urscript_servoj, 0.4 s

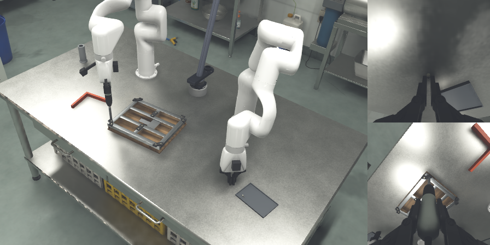R joints 28 3 -4 110 0 66 65, 510 -132 1004, 1 0 -100, -67 -75 -1, 31. L joints 98 -13 -129 149 -51 16 -120, 423 502 789, 15 14 -98, -70 71 0, 7. Camera 1370 960 1989, -60 -46 -66, -63 78 3
servoj([0.4872, 0.0585, -0.0752, 1.9273, 0.0066, 1.1486, 1.1430]) # right
rq_move(167) # right
servoj([1.7095, -0.2343, -2.2544, 2.6014, -0.8855, 0.2863, -2.0962]) # left
rq_move(235) # left

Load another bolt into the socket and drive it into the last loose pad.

servoj([0.4873, 0.0587, -0.0752, 1.9229, 0.0059, 1.1532, 1.1437]) # right
rq_move(255) # right
servoj([1.7334, -0.2529, -2.2806, 2.5900, -0.9240, 0.2885, -2.0655]) # left
rq_move(231) # left
